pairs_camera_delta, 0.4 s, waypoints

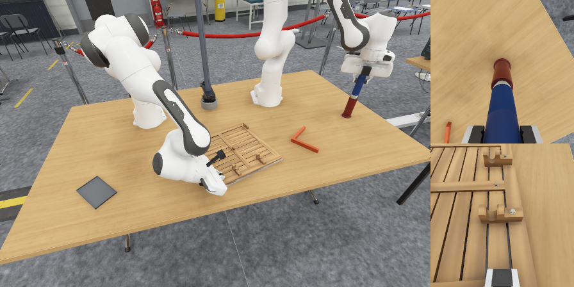R 22 129 879, 74 24 63, 43 57 -71, 0. L 709 -307 1067, 4 76 65, 89 26 -36, 33. Camera 1467, -5 -75 -65

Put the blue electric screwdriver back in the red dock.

R: position x=+0 y=+5 z=+7 rotation rx=+0.3 ry=-0.2 rz=+0.3 grip=+1 | L: position x=+2 y=+0 z=+0 rotation rx=+0.5 ry=+0.1 rz=-0.1 grip=+23
